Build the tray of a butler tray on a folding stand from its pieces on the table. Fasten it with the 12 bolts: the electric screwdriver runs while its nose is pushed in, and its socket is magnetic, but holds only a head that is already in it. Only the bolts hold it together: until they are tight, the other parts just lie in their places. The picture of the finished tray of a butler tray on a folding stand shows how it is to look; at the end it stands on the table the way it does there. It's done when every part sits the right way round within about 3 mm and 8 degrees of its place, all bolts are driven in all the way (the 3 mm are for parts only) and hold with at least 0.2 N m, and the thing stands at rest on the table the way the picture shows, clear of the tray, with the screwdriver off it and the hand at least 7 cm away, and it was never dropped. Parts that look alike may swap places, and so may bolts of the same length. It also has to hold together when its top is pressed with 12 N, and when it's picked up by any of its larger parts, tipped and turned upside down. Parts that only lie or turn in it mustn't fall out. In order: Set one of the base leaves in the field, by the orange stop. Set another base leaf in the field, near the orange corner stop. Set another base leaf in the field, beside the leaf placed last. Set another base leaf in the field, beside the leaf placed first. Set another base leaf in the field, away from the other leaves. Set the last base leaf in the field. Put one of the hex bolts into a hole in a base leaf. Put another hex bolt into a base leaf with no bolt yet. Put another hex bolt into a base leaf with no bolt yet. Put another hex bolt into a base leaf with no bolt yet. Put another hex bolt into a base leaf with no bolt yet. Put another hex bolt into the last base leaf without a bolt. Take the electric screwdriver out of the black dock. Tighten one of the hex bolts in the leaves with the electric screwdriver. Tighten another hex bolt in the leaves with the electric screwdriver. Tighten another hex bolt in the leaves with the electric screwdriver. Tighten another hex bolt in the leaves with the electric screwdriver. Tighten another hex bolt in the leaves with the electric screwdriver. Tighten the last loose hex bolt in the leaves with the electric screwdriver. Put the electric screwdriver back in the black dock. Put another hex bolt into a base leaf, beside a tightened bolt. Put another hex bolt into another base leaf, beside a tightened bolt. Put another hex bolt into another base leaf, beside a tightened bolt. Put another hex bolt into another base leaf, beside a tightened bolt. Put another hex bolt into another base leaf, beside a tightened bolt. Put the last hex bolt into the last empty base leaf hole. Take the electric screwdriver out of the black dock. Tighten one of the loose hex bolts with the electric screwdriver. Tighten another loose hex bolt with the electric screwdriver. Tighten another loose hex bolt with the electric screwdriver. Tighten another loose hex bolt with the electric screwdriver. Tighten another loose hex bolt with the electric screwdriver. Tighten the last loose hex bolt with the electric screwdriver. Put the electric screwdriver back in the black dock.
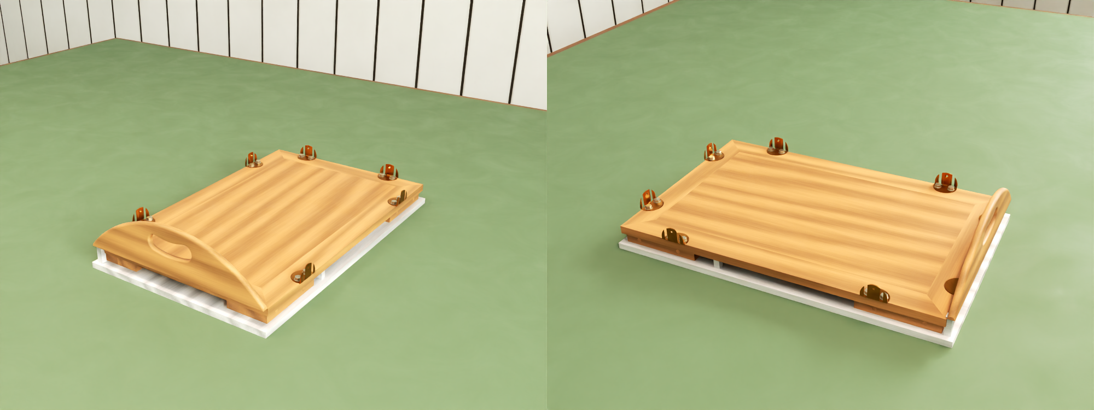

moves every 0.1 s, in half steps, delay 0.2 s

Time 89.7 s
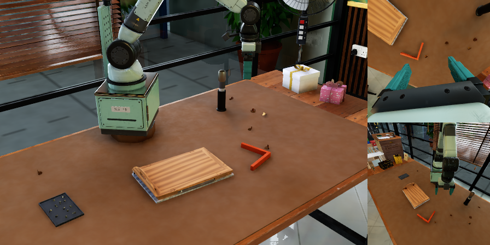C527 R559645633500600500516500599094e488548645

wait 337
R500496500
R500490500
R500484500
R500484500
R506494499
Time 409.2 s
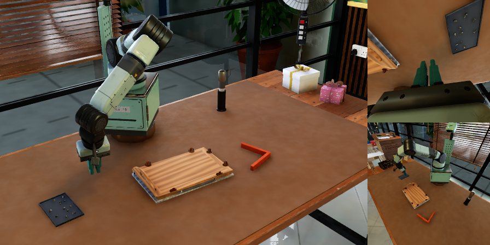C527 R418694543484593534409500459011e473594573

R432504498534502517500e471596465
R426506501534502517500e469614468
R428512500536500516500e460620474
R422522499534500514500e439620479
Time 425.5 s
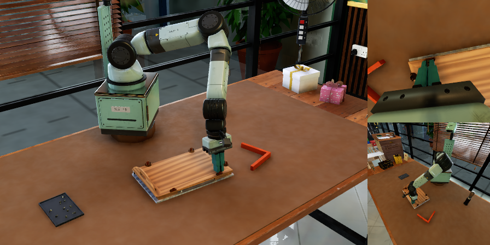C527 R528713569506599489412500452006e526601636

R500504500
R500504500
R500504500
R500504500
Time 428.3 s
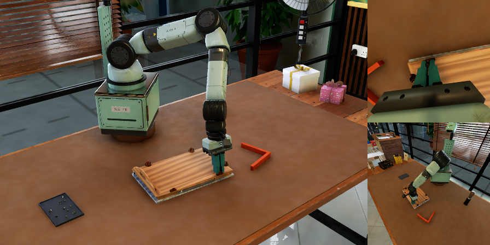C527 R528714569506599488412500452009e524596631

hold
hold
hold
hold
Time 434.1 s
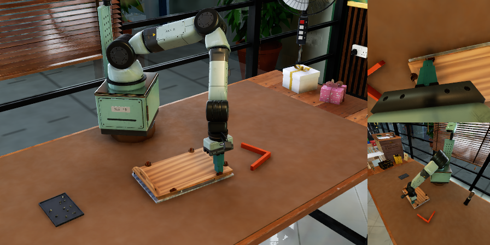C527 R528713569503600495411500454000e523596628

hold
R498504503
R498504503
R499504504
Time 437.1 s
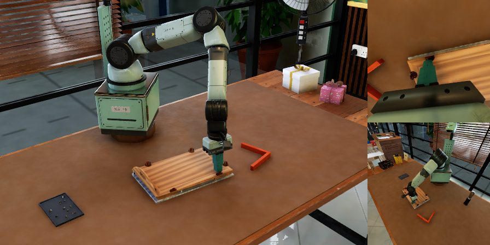C527 R527713570503600495411500454000e522594627

R499500502
R499498502
R499496502
hold
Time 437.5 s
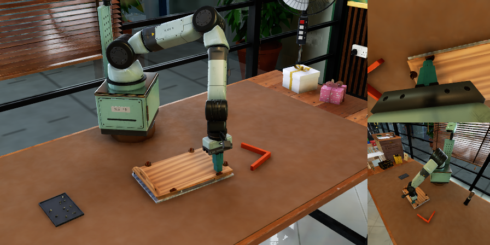C527 R527713570503600495411500454000e521593627

R499496502
hold
R500498503
hold
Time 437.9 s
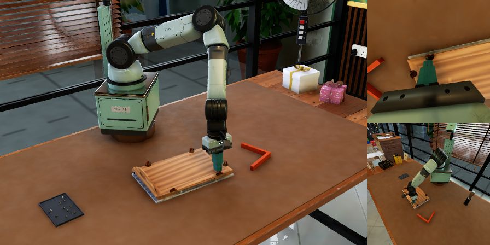C527 R527712570503600495411500454000e521593627

R500500503
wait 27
R500498500
R500494500
R499488502
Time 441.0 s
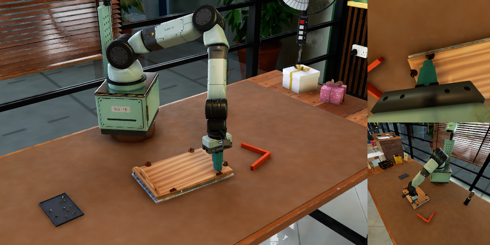C527 R527712571503600495411500454000e521593627

R500484500
R492476497
R480466493500498500500
R462454485502496501500
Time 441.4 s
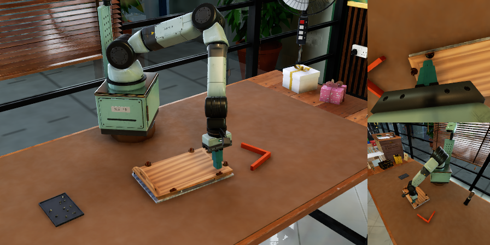C527 R527710571503600495411500454000e520590628

R440444474502492501500
R423444467502490501511
R412456464502484501500
R405470461502480501500
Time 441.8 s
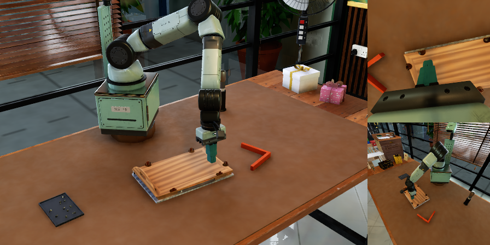C527 R517699567503600496413500451000e514581625

R397484458502476501500
R395494457502472504500
R395500457502470504500
R397500458502468504500
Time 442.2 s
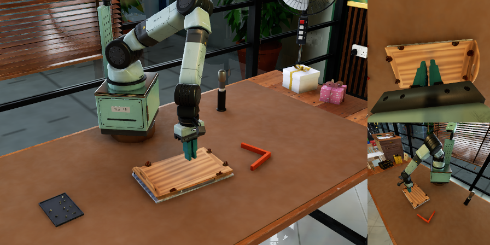C527 R499694560503600497420500440011e507576616

R399500460504468505500
R403500460509466509500
R411502466511468515500
R414502466512470521500
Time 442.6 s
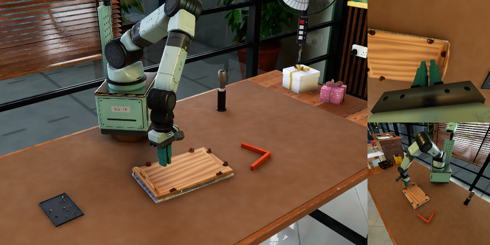C527 R475694550499600500438500422011e495576600

R423502467513472524500
R426500469513476526500
R433500474513478529500
R433500474512478531500
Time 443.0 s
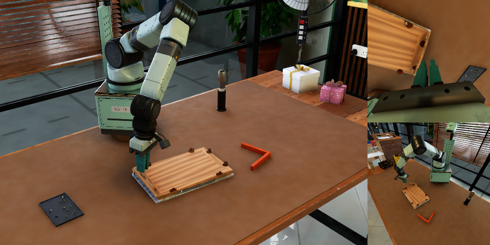C527 R458694543484598508457500410011e495584593

R436502476510478531500
R435500478508480533500e526564491
R436500476508482533500e535582496
R435500474507482535500e537596500
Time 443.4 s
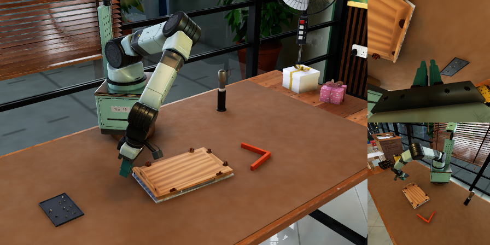C527 R444694538461591512471500404011e499596589

R433502474506482536500e528598498
R429506472504482535500e520600497
R424510468504482535500e507606493
R421516466504484535500e497614493
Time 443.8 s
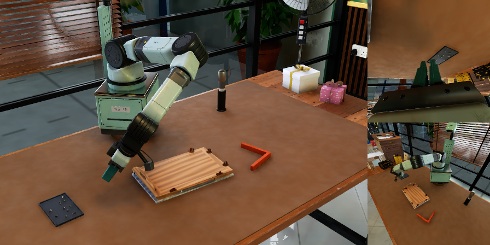C527 R432694533441580510482500402011e504610589

R418524466501486533500
R424530468501488526500
R428532473500492520500
R439530479501494513500
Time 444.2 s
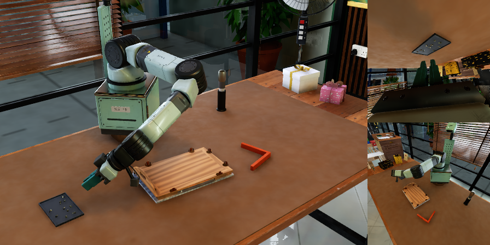C527 R415698526423563505494500400011e503632587

R459526485
R480520490499498502500
R493516495
R498512499
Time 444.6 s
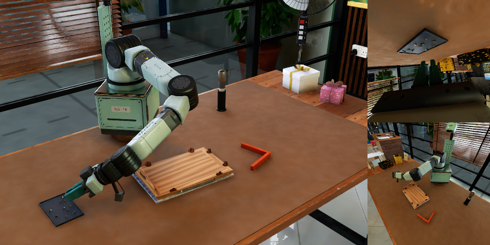C527 R402704521417555502498500400011e496644583

R500506500
hold
hold
hold
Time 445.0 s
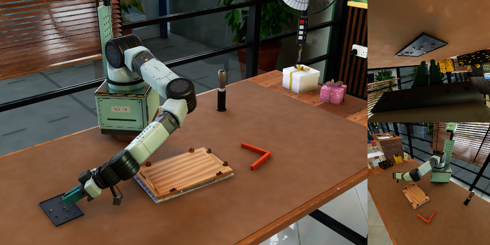C527 R402706521416555501499500400011e495645582

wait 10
R503504500
R504508501
R504512501
R504512501
R504510498
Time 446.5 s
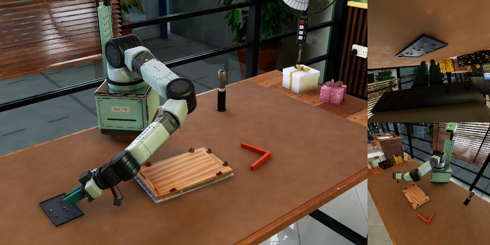C527 R403707521416555501499500400011e495646583

R504510498
R503512500
R504512501
R506512499
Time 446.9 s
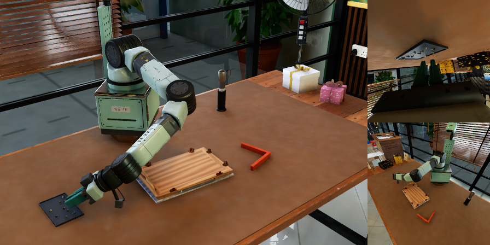C527 R403709521416555501499499400011e495647583

R504510498
R503512500
R503512500
R503512500
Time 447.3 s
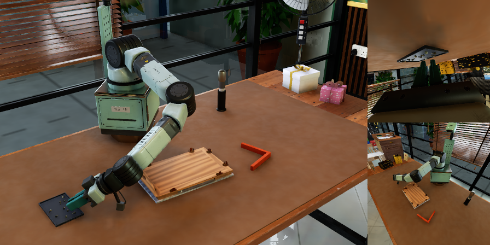C527 R404712521416555501499500400011e495649583

R502510501500498500500
R502510501
R500510500
R500508500
